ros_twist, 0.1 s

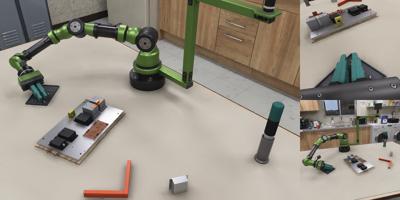R 441 -183 26, 0 91 -42, 100 0 0, 12. Camera 781 890 757, -54 -60 -59, -74 67 0

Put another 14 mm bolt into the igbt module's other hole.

twist: {linear: {x: 0.000, y: 0.000, z: -0.005}, angular: {x: 0.00, y: 0.00, z: 0.00}}
gripper: {position: 0.012}
